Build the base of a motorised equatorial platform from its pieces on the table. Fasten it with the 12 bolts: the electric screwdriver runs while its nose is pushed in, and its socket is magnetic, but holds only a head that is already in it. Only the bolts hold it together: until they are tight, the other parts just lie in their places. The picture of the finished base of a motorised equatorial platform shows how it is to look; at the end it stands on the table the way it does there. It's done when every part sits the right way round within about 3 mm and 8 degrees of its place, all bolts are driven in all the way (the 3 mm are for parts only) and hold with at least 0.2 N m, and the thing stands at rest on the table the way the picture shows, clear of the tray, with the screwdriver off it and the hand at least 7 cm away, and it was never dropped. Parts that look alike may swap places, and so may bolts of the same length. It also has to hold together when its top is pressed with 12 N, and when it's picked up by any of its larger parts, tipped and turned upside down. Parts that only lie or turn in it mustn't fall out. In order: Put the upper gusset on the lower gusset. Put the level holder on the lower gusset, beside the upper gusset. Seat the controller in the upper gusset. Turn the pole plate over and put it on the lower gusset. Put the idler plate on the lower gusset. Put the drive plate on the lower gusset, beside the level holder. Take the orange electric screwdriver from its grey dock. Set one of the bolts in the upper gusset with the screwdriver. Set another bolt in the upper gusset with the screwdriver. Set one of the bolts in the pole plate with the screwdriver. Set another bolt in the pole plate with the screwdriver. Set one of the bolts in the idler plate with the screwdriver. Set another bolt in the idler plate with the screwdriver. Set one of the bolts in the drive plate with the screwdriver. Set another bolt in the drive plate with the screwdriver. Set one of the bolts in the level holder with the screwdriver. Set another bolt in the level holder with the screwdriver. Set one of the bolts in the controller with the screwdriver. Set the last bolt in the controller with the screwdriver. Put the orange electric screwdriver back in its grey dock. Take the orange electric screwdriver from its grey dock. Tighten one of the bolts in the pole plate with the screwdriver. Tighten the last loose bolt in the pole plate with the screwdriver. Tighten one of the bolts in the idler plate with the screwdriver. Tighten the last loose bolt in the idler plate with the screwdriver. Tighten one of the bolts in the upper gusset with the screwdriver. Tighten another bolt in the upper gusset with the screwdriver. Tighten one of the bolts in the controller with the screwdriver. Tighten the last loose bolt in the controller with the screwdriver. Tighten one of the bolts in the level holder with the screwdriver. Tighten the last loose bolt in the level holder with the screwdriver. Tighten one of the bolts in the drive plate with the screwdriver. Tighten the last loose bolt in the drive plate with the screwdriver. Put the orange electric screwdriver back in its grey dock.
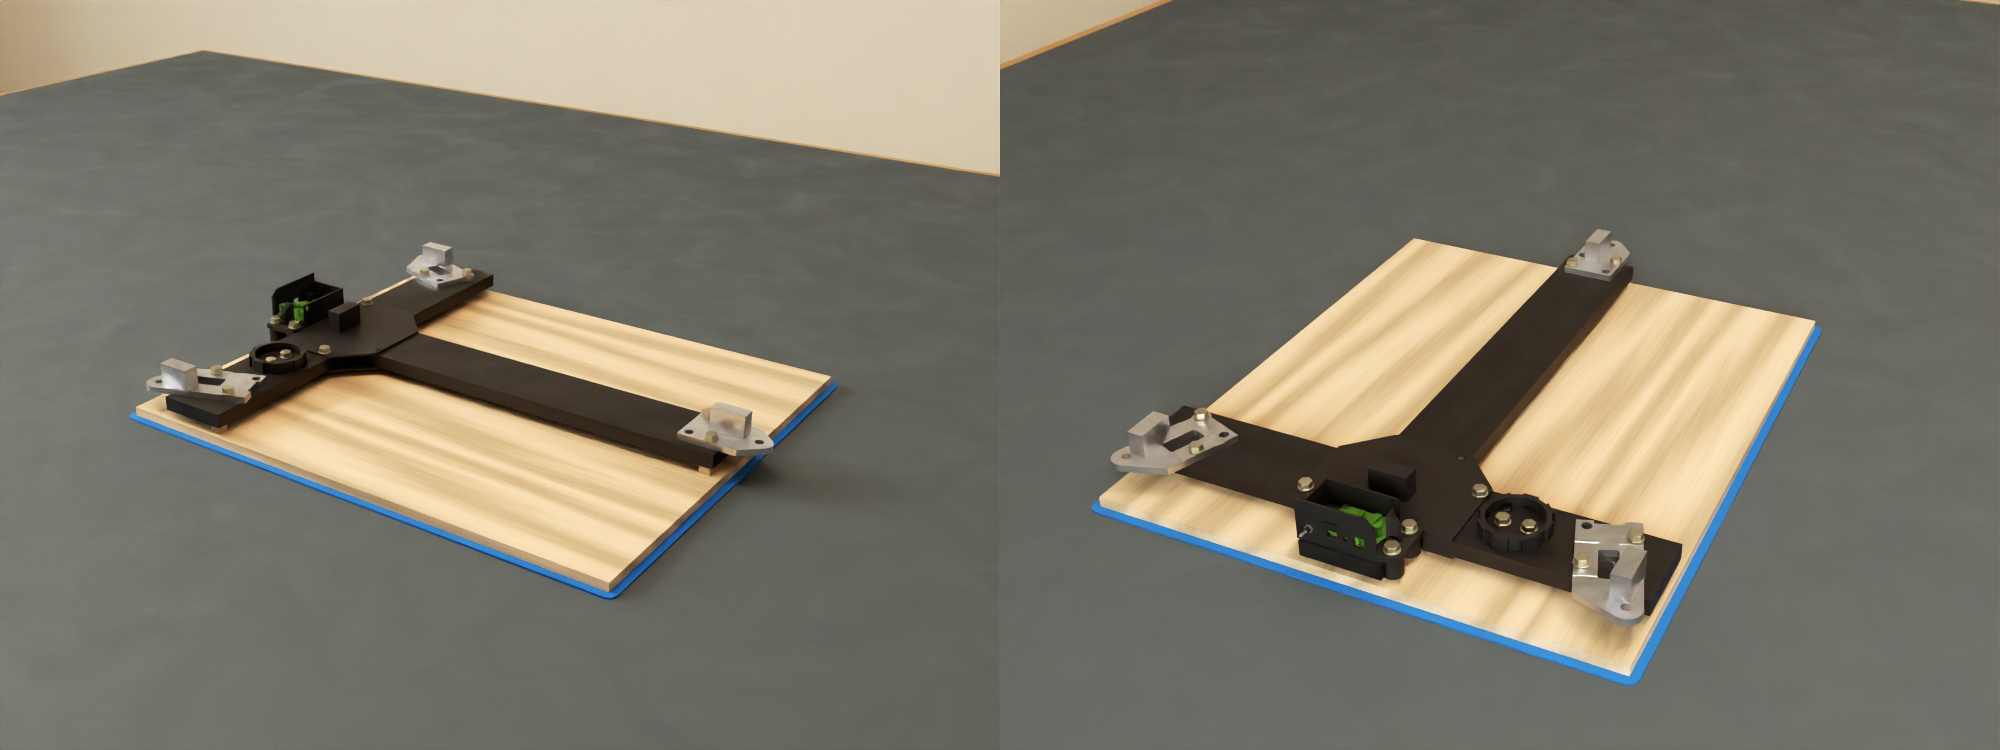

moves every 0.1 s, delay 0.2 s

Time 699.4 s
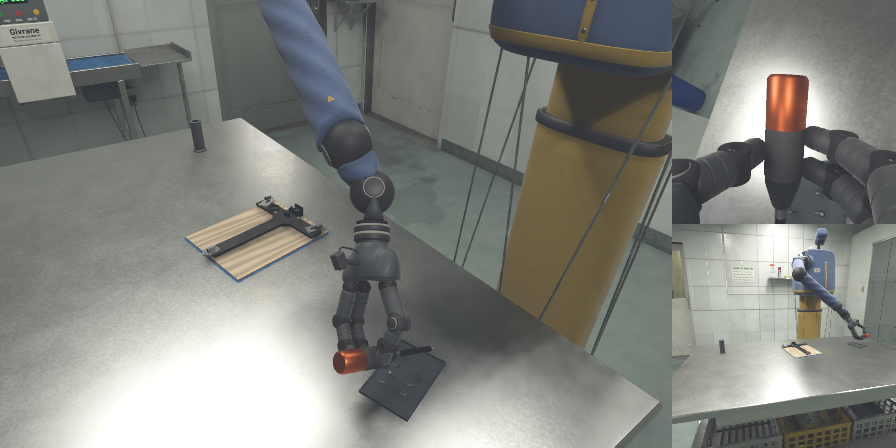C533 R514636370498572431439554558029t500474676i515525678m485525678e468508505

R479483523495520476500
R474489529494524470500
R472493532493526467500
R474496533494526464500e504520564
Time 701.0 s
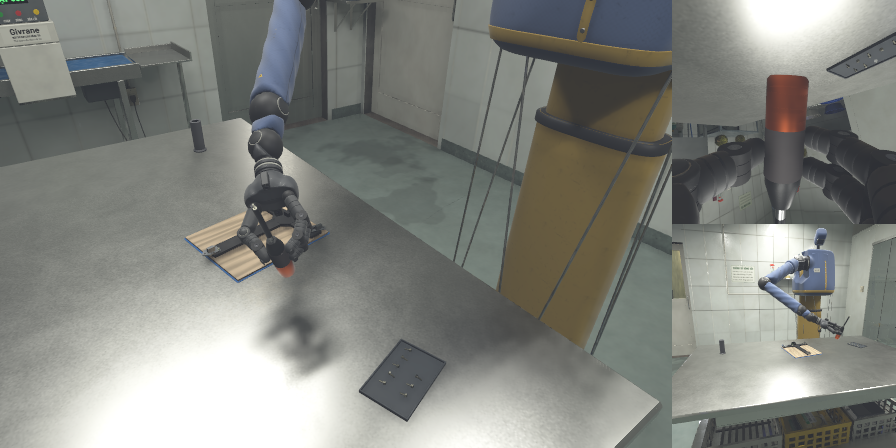C533 R470622422518540410593462502029t500474676i515525678m485525678e477526590

R476493530501513456500
R476491530502512457500
R475491531503511456500m500484495
R475490530503509456500
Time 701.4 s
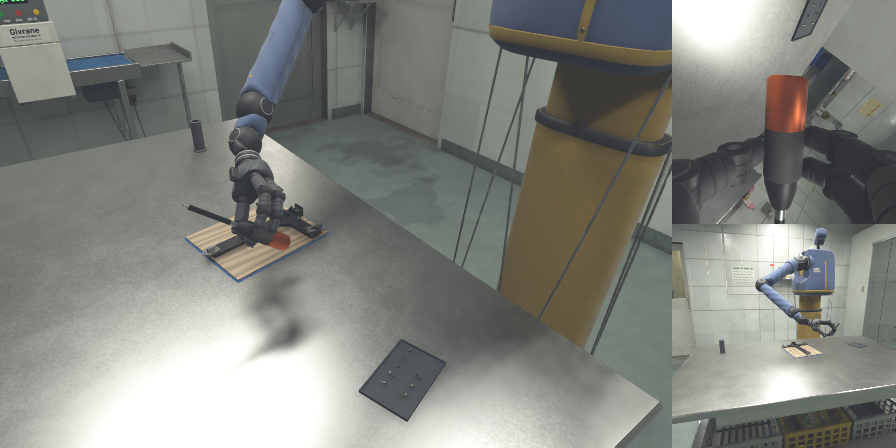C533 R459618436523529407549414485029t500473676i515525678m485525678e483529600

R475490529503508455500e510510508
R475490530504507455500
R475491530504506456500
R474492531504504455500
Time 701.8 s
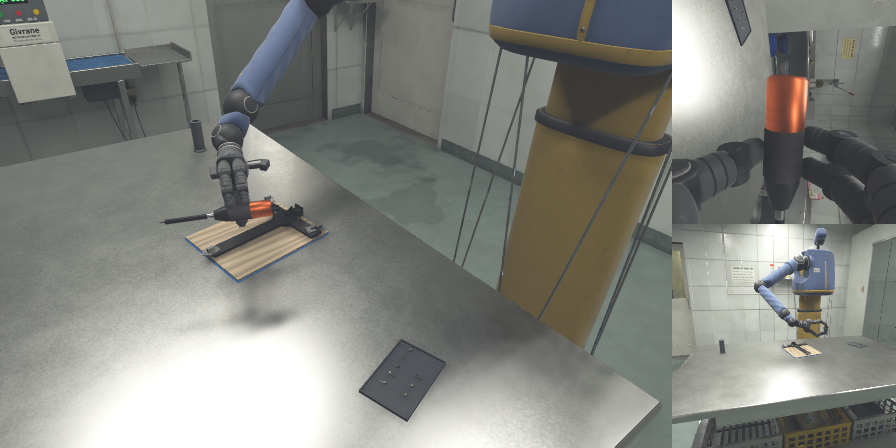C533 R447614449527517405481404478029t500473676i515525678m485525678e488532605

R473492530504503455500
R472492530505502455500
R473493529505501456500
R474496526505500459500
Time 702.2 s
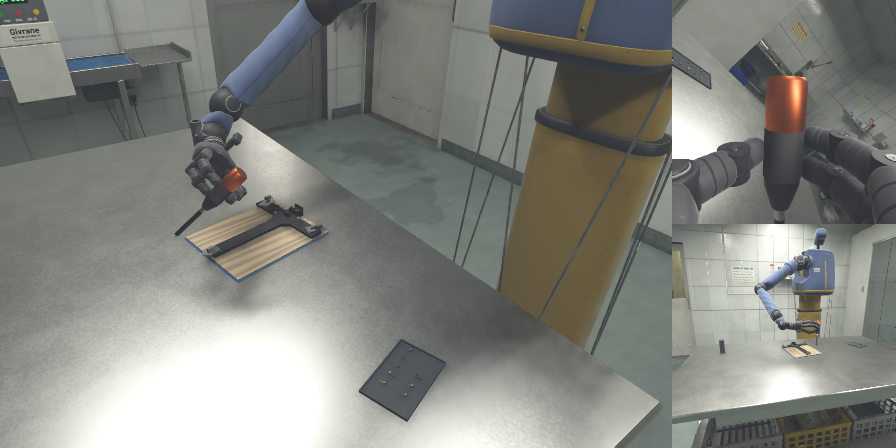C533 R437612461529506404430433475029t500473676i515525678m485525678e492537606

R478501522504499464500
R483506516503499471500
R489509511502499480500
R495510505501499489500
